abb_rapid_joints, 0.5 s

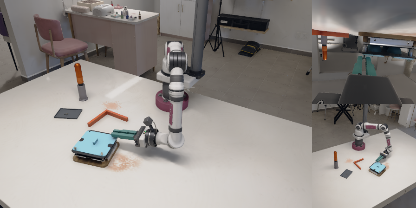R joints -31 72 92 -107 107 -50, 407 -27 827, 25 -96 -11, 97 26 0, 8. Camera 973 529 1455, -71 -46 -53, -54 84 0
MoveAbsJ [-30.8,72.0,91.6,-106.9,107.2,-49.9], vmax, fine, tool0;
g_MoveTo 8.2;

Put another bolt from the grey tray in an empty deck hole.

MoveAbsJ [-30.8,72.2,91.4,-106.8,107.1,-49.7], vmax, fine, tool0;
g_MoveTo 23.2;
